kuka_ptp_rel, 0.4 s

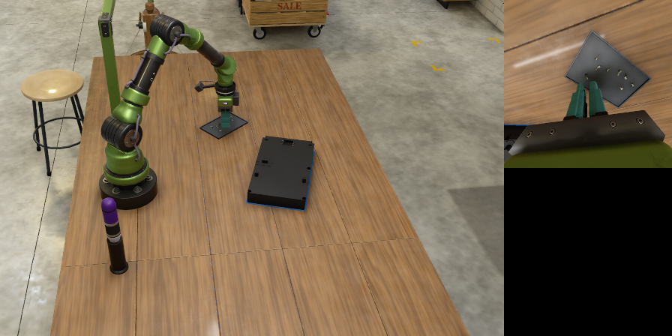R joints -42 33 0 102 -14 52 35, 323 288 800, 1 0 -100, 11 99 0, 11. Camera 143 -1389 1902, 13 78 -61, 99 -14 3

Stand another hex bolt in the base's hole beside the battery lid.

PTP_REL {A1 -2.07, A2 -0.55, A3 -0.08, A4 3.23, A5 0.95, A6 -3.16, A7 3.80}
